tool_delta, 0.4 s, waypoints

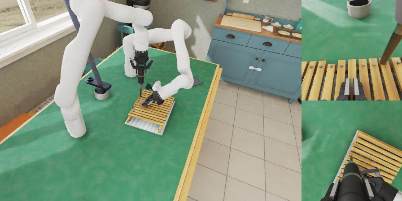R -24 622 941, 0 100 0, 100 0 10, 36. L 6 817 870, -69 70 17, 33 10 94, 4. Camera 889, 4 67 74, 100 -5 0

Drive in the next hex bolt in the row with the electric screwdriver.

R507501501500500500490 L496501504500499500503
